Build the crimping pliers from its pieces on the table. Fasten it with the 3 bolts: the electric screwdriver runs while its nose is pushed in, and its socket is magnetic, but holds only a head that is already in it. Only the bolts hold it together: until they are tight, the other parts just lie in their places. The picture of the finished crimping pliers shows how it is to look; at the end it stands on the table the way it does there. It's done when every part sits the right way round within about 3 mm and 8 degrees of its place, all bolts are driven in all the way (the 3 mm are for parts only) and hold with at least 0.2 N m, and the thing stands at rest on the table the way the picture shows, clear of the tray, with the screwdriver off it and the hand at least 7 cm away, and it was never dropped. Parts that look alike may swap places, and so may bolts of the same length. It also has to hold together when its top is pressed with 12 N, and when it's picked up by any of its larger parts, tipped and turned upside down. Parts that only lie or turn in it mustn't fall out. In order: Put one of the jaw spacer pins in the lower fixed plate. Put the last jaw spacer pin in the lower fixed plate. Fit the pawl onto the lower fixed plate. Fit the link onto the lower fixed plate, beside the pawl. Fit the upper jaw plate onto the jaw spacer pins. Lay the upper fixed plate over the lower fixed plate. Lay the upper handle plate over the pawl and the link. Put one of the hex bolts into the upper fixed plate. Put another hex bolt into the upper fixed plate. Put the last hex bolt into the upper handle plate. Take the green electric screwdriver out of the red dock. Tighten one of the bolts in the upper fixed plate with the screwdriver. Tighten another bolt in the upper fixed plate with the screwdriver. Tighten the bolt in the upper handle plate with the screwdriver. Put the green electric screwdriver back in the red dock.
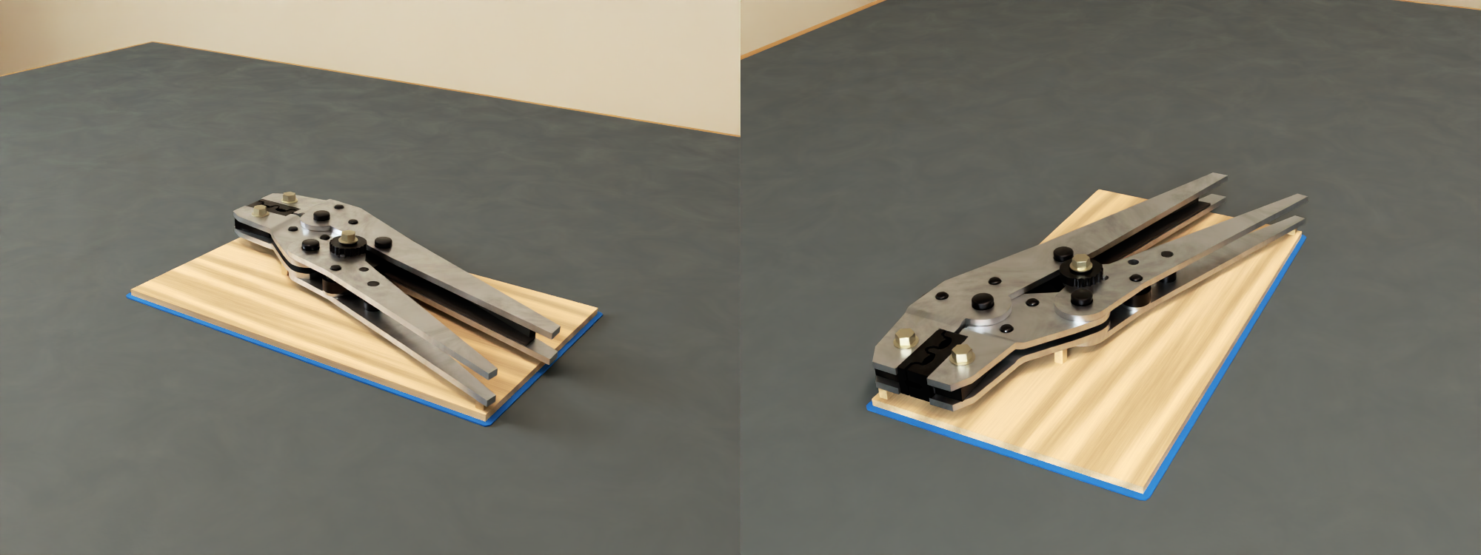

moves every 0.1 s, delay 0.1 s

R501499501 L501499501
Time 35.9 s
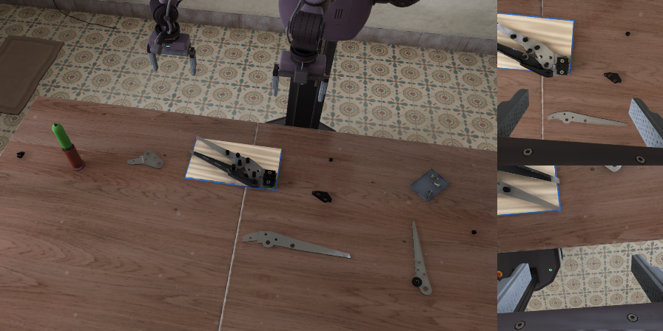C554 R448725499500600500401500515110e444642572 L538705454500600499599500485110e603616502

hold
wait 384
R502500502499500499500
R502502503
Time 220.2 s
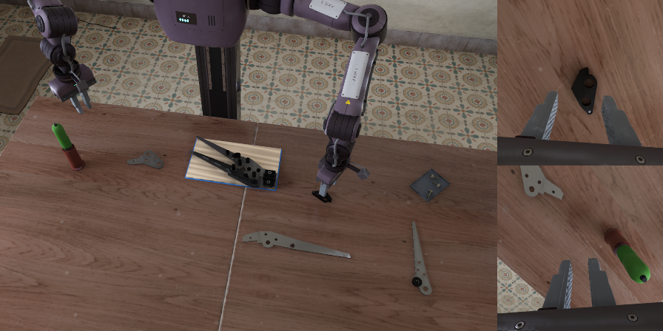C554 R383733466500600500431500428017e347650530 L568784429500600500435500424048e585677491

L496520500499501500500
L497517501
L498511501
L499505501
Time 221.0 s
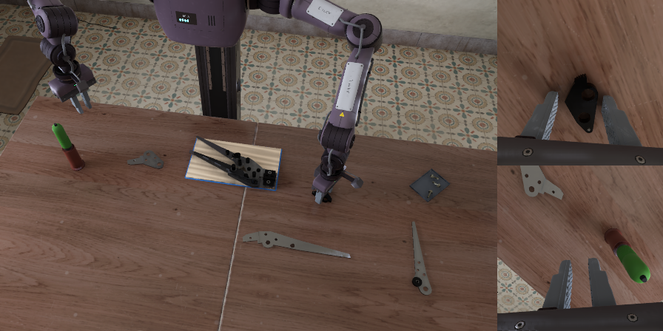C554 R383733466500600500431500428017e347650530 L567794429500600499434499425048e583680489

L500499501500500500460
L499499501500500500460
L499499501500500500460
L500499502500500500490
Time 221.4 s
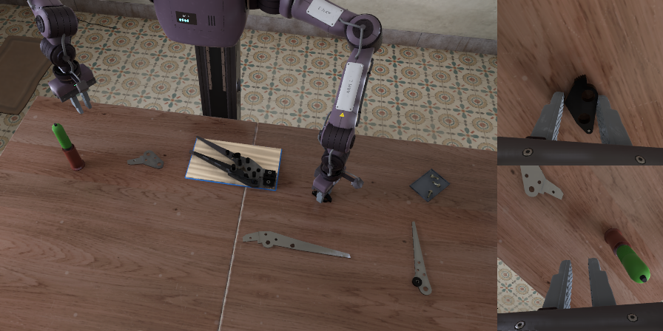C554 R383733466500600500431500428017e347650530 L567794429500600500434499425033e582680489

L500499502500500500490
L500499501500500500490
L500497501
L500494501
L500488500
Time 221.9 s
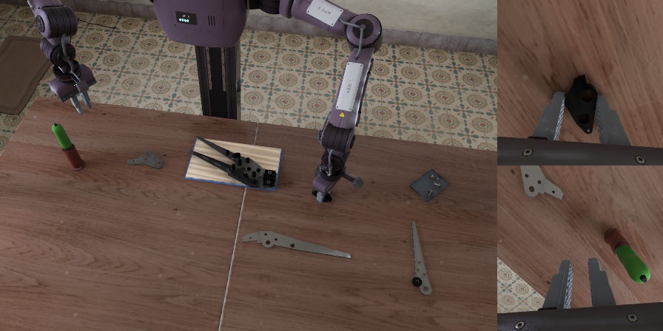C554 R383733466500600500431500428017e347650530 L567793429500600500434500425033e583680489

L501483501
L501480501
L500480501
L500483501
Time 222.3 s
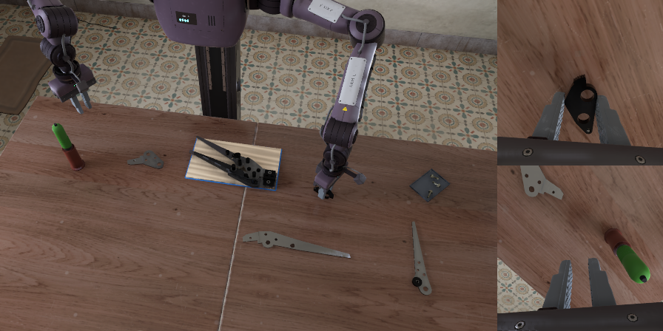C554 R383733466500600500431500428017e347650530 L567786429499600499434499425033e585677492

L500489501
L500494501
hold
hold
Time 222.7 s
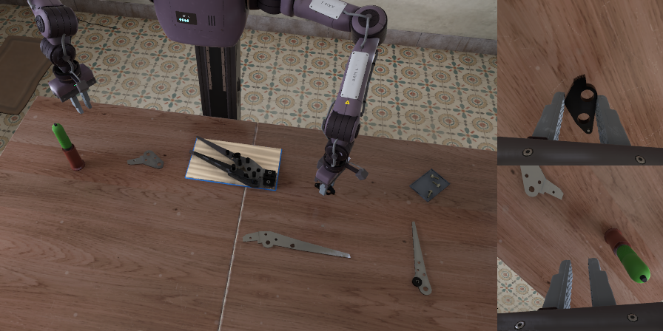C554 R383733466500600500431500428017e347650530 L567782429500600500434499425033e585677493

hold
hold
L499499501
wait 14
L498497502500499500500
L493494504500496500500
L486489506500492500500
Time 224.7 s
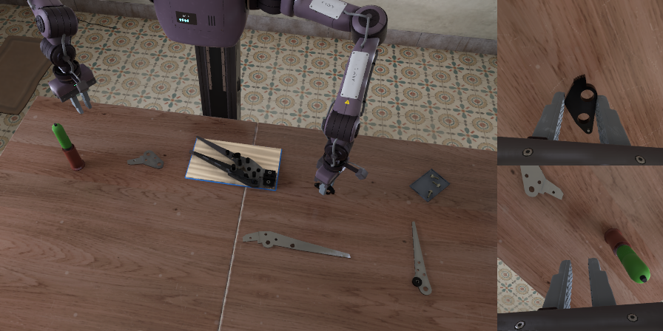C554 R383733466500600500431500428017e347650530 L566781430499600500436499423033e586677493

L478483509500487500500
L469477512500481500500
L462475516500477499500
L458477517501474499500
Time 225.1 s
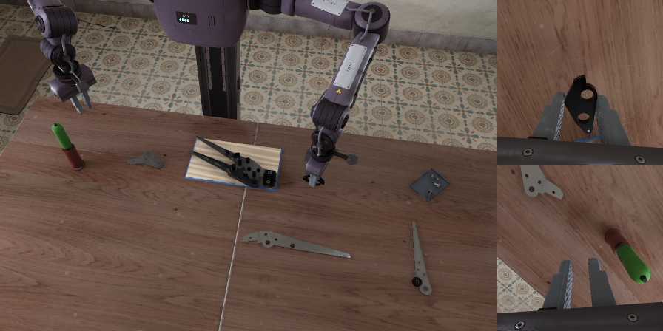C554 R383733466500600500431500428017e347650530 L553772435500600499460499409033e587675495

L455482518501472500500e493494490
L454488519500471500500
L451493520500470500500
L448498521501469500500
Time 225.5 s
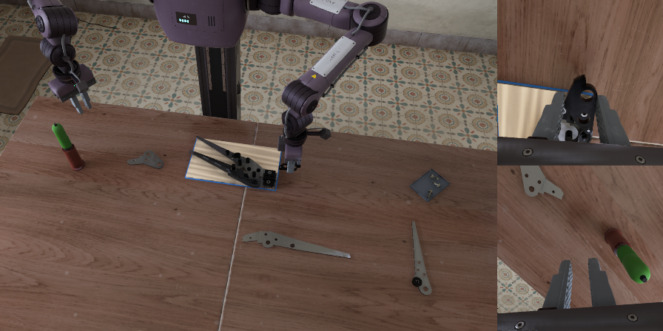C554 R383733466500600500431500428017e347650530 L532767443501600499503499400033e583674490

L448502521501469500500
L449507519500469500500e475502472
L450512518500470501500
L453516517500473501500
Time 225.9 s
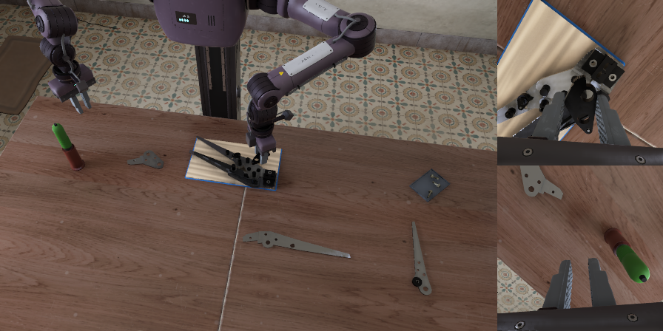C554 R383733466500600500431500428017e347650529 L507771452500600500552500415033e572675478

L461519515500477500500
L471520512500482500500
L482517507499489500500
L491514504499494500500
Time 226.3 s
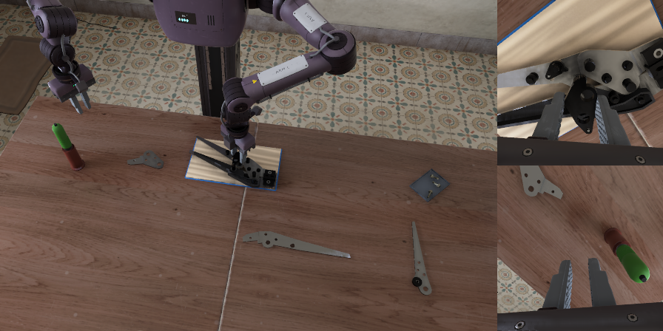C554 R383733466500600500431500428017e347650529 L496779456501600500570499428033e562682471

L497510503
L500506502
hold
hold
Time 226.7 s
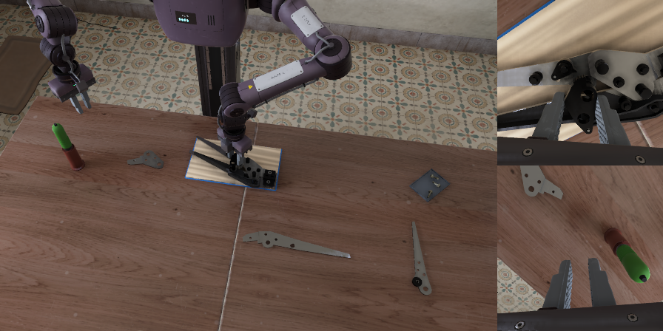C554 R383733466500600500431500428017e347650530 L495782457501600500571499430033e560684470

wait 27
L500500501
L501502501
L501502500501500500500
L501502500e498498499
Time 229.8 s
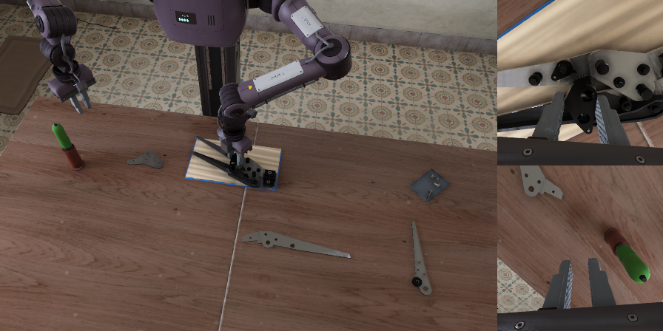C554 R383733466500600500431500428017e347650530 L495783457501600500571499430033e560684470

Re501499497
L501501501
L501501501
L500500500
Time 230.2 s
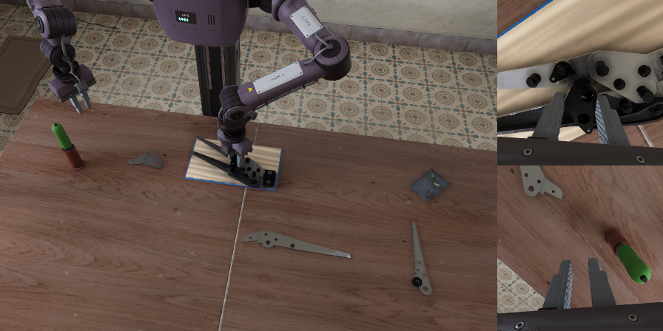C554 R383733466500600500431500428017e347650529 L495784457501600501571500430033e560684470

L500501501
L501501501
L501501501
L501502501
